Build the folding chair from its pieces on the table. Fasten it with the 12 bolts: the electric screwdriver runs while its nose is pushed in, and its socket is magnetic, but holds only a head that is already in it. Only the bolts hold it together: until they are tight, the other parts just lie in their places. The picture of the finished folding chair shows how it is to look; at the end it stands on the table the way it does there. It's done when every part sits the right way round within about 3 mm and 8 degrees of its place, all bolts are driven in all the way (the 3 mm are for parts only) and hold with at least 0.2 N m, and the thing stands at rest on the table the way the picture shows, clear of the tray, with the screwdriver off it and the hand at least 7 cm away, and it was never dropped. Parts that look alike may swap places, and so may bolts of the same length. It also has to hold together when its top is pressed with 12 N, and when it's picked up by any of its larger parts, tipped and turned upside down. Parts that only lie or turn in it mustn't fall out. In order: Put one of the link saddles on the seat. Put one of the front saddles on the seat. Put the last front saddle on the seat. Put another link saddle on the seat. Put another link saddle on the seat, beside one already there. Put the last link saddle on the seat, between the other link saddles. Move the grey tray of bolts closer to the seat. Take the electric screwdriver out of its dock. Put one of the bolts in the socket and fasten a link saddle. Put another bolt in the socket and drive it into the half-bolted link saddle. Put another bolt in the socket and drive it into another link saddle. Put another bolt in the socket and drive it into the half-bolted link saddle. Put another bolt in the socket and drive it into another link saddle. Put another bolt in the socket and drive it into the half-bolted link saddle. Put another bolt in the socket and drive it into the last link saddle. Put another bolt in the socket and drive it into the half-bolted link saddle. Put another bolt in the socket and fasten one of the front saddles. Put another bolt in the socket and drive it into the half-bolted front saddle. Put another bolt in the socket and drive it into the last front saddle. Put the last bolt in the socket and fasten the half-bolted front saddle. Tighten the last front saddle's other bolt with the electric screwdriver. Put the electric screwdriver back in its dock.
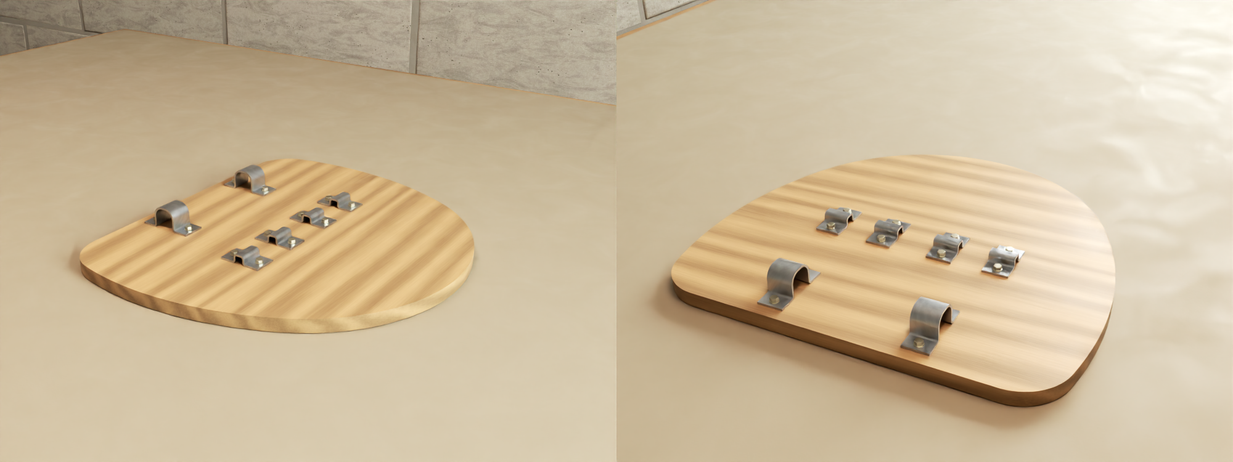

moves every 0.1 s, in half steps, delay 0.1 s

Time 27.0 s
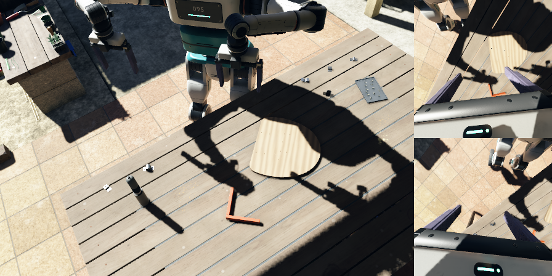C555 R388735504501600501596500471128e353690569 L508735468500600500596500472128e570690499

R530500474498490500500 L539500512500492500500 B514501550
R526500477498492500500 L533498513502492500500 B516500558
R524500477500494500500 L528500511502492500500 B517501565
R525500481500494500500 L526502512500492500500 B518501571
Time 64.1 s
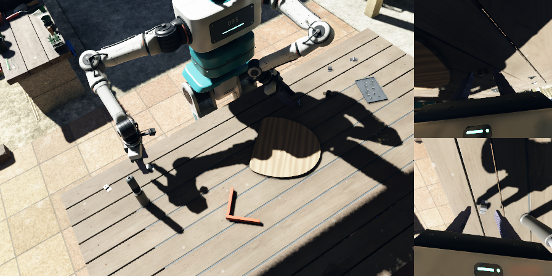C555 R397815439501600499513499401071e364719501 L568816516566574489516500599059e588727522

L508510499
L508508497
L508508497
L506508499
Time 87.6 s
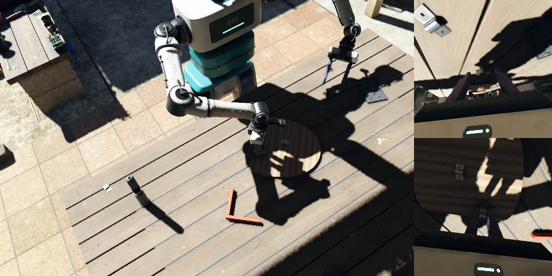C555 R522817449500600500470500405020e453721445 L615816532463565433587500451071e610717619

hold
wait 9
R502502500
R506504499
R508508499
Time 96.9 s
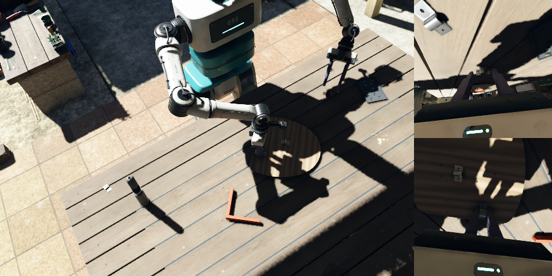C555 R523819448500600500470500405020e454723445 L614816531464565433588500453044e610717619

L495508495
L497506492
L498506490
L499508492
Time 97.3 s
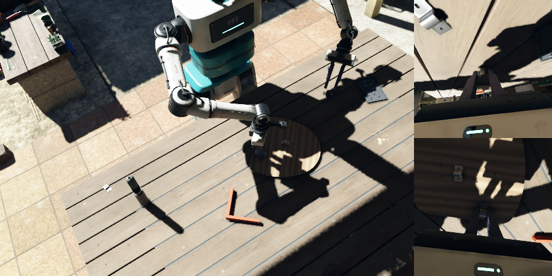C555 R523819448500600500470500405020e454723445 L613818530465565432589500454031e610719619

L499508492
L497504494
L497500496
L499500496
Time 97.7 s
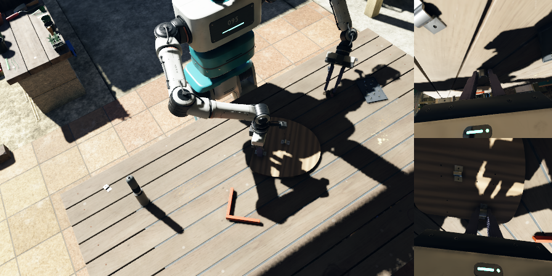C555 R523819448500600500470500405020e454723445 L612820528465565432589500454031e610721618

L499502496
L500504498
L500504498
hold
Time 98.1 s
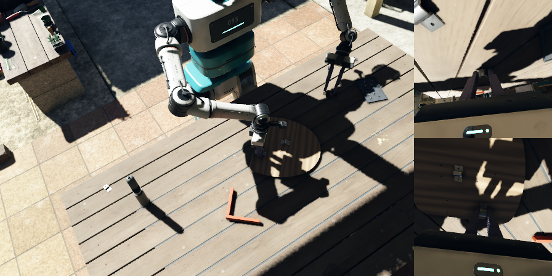C555 R523819448500600500470500405020e454723445 L612820527465565432589500454031e611721618

L499502496
L499502496
L499502496
L497502496
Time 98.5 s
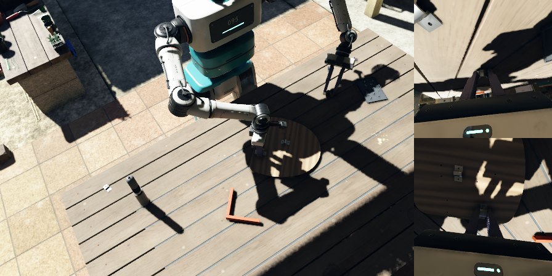C555 R523819448500600500470500405020e454723445 L612821527465565432589500454031e611722618

hold
hold
L500500500
hold
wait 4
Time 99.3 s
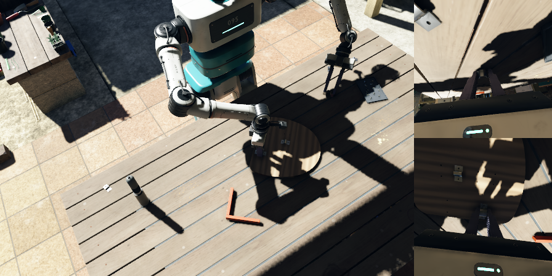C555 R523819448500600500470500405020e454723445 L612821527465565432589500454031e611722618

L500500500500500500469
hold
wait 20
R500500500500500500514
R500500500500500500508 L500484500
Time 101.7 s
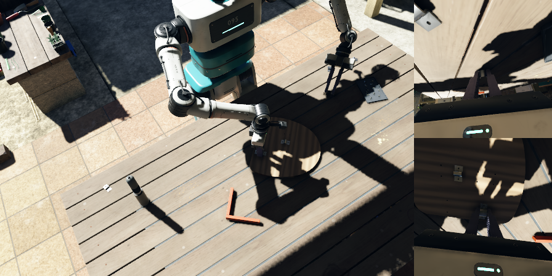C555 R523819448500600500470500405020e454723445 L612821527465565432589500454021e611722618

R500498500 L498462500
R500482500 L491440497504506497500
R498458500 L480426491508518497500
R494444499 L463442484513534492500
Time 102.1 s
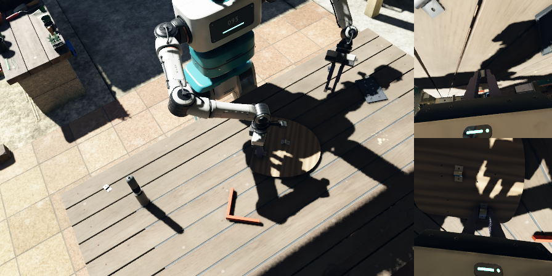C555 R523818448500600500470500405028e454722445 L611813526465566433588500453021e610716619

R487440498500502500500 L450472480518546487500
R479442496500502502503 L445492477521554482500
R450460491500504502500 L438502472524564475500
R412486483500506500505 L433508465523572468500
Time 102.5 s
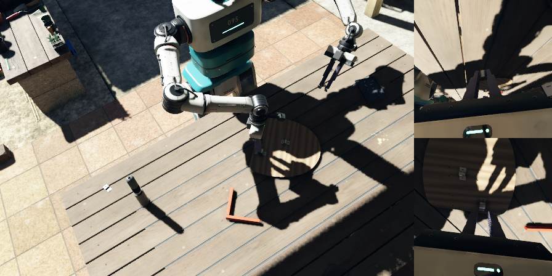C555 R521805448500600500469500405028e449715444 L601805522453576456568499427021e612720617

R393502478502508500500 L432506461517576460500
R395502480502510500500 L434504461513580457500
R397500481500508502500e403488513 L437504462509580456500
R395498482500508502504 L438504458501578457500
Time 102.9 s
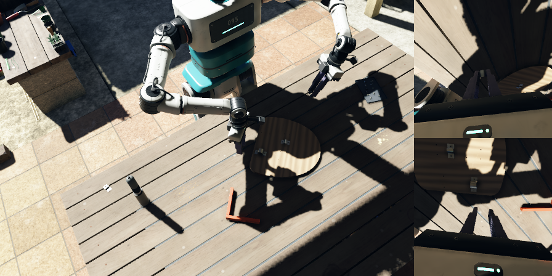C555 R500803444501600500464500407033e428713444 L586806515462592492518499402021e614738595

R393498482500508502500 L439502454492578457500
R391500482500508502500 L440500450488580457500
R393500480500508502500 L438496446481580463500
R399500477500508502505 L433494445476578466500
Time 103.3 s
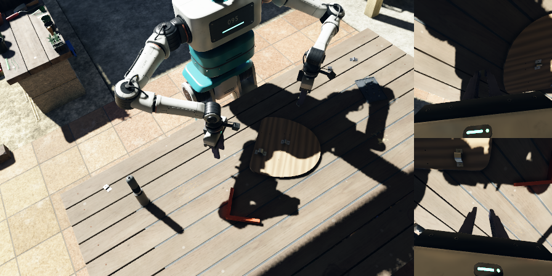C555 R477803440501600500458500409037e406712450 L572806505494600502458500409021e611745570

R401500477500508502500 L429494443470578471500e481504436
R399500479500508500500 L426494440467578475500
R397502481500510500500 L424494438464580480500
R397500481500510502504 L422492437459580485500
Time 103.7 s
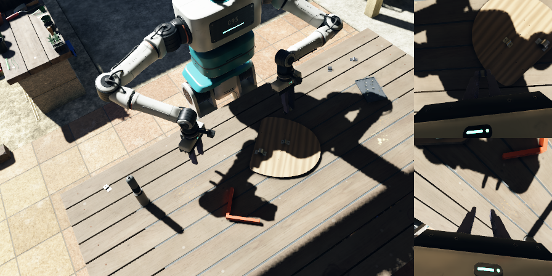C555 R454803436501600500453500412042e387713463 L557805492513597478414500449021e606747555

R395500480500508502500 L420492435458578493500
R395500478500508502500 L418492437457578499500
R395502478500508502500 L428512450464566504500e509502527
R397504478500508500504 L443538463475548506500
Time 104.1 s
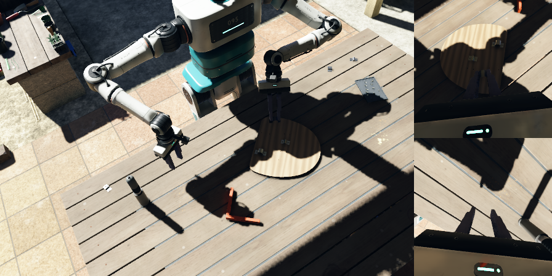C555 R431803432501600500447500415046e375713477 L539803478497584446400500506021e605748555

R397504478500508500500 L468548479485528505500
R395502482500510502500e477508545 L489544494
R396500484500510502500 L502528500
R396498484498508502504 L502512500
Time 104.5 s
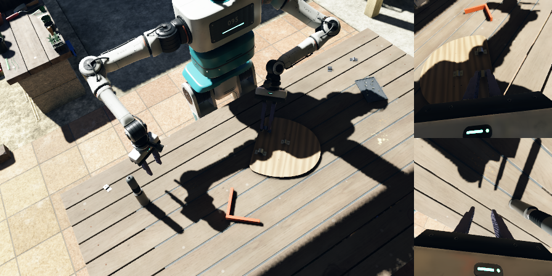C555 R409803427501600500442501419050e369714487 L531812473481576438405500530021e605751558

R397498479498508500500e490504526
R397498478500508500500 Le500492500
R396500476500508502500e499504504
R394502474500508502504
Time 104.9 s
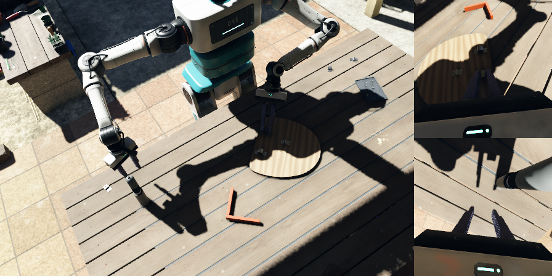C555 R386803423502600500437501423054e366715493 L531813473481576438405500530021e605752559

R394502474500508502500
R398502475498508502500
R414520483498508502500
R431542488500506500500
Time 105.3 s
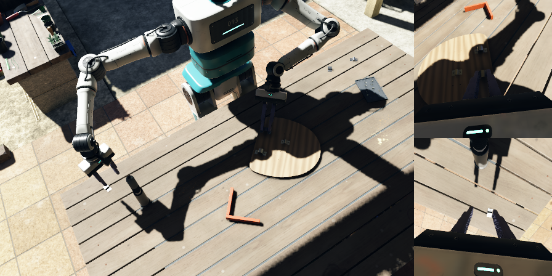C555 R363803418501600500432501427058e367715490 L531813473481576438404500530021e605752558

R458550491
R483548497498502502505
R498530500
R500512500498500502500
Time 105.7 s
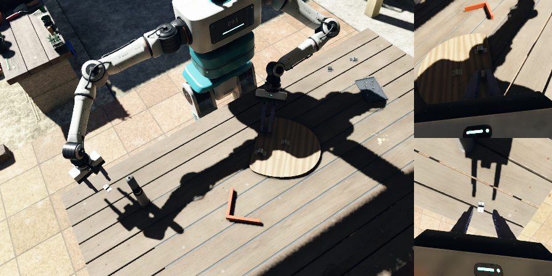C555 R353813416501600500430501429058e371715483 L531813473481576438404500530021e605752558

hold
R500500500500500500497
hold
hold
R502500500500500500507
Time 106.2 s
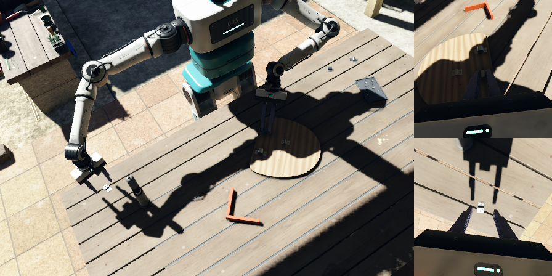C555 R353814416501600500430500429063e371715482 L531813473481576438404500530021e605752558

hold
R500500500
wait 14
L500502500
L502506502
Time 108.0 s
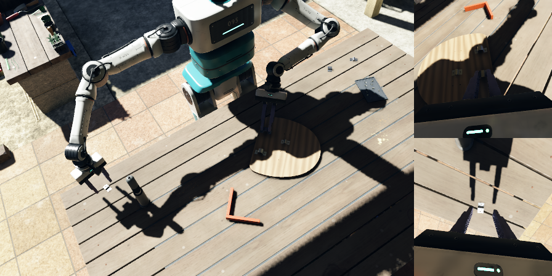C555 R353814416501600500430500429060e371715482 L531813473481576438404500530021e605752558

L503510504
L503512504
L500512502
L500508500
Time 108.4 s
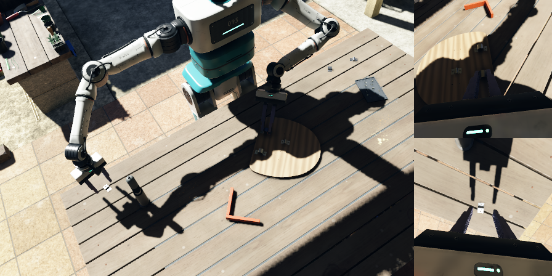C555 R353814416501600500430500429060e371715482 L531815474481576438404500530021e605753559

L500504498
hold
L500504500
L500506500
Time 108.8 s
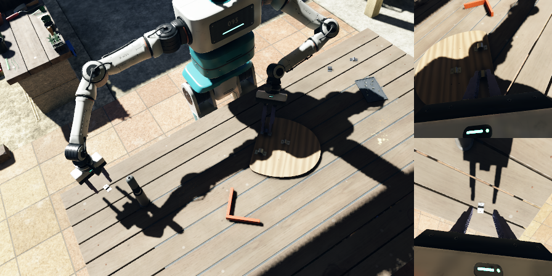C555 R353814416501600500430500429060e371715482 L531816474481576438404500530021e604753560

L500506500
L498506500
L500508500
L500500500
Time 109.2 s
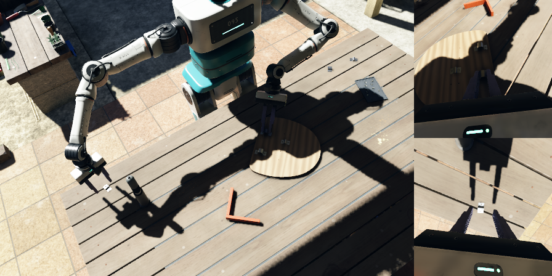C555 R353814416501600500430500429060e371715482 L531817473481576438404500530021e604754560

hold
hold
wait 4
L498500502
L499500504
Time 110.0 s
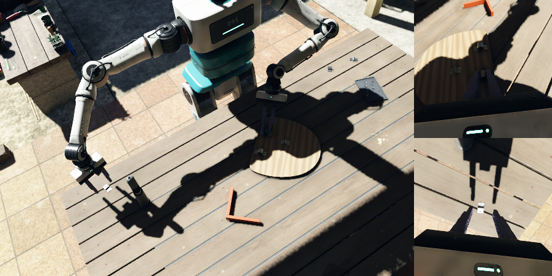C555 R353814416501600500430500429060e371715482 L531817473481576438404500530021e604754560

hold
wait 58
R500502500500500500480
R503510504500498500500
R505522505500496500469
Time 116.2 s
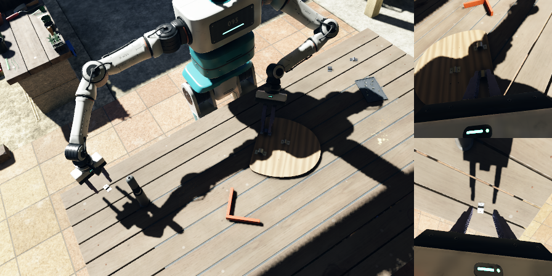C555 R353815416501600500430500429060e371715482 L531817474481576438404500530021e604754560

R505526505500494500500
R503524504
R502518502500498500500
R502516502
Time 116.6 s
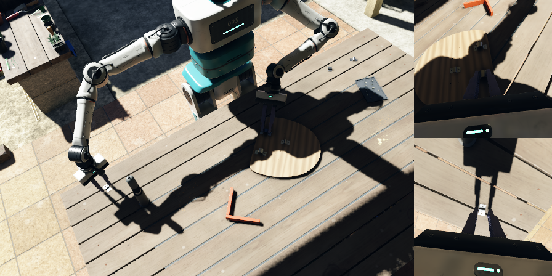C555 R354820417501600500432500426029e372716481 L531817474481576438404500530021e604754560

R500510500
hold
R500500500
R500500500500500500471
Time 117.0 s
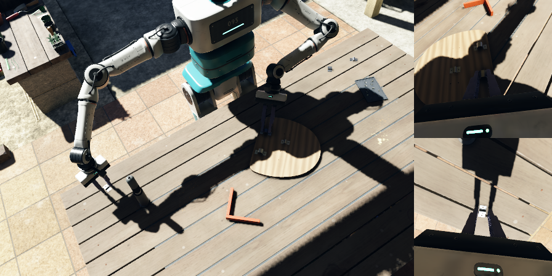C555 R354822417501600500432500426029e373716479 L531817474481576438404500530021e604754560

R500500500
hold
hold
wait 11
R502492500 L500500500500500500514
